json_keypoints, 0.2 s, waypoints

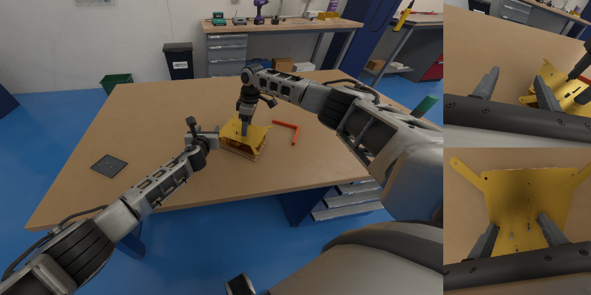R 561 -352 88, -2 -1 -100, -72 69 1, 71. L 597 -198 104, 82 -51 -26, -51 -86 7, 60. Base. Head -25 45. Camera 114 -34 509, 64 -30 -71, -42 -91 0
{"right": {"points": [563.0, -351.0, 207.6, 593.7, -383.3, 87.3, 528.3, -320.2, 88.0]}, "left": {"points": [498.1, -137.0, 135.1, 576.2, -232.4, 107.2, 617.0, -164.2, 101.7]}, "base": [0.0, 0.0, 0.000], "head": [-0.431, 0.786]}

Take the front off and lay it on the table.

{"right": {"points": [562.5, -350.0, 210.1, 589.6, -378.5, 89.8, 531.5, -322.4, 90.5]}, "left": {"points": [497.8, -136.9, 135.4, 575.7, -232.6, 107.6, 616.8, -163.8, 102.1]}, "base": [0.1, 0.0, 0.000], "head": [-0.429, 0.785]}
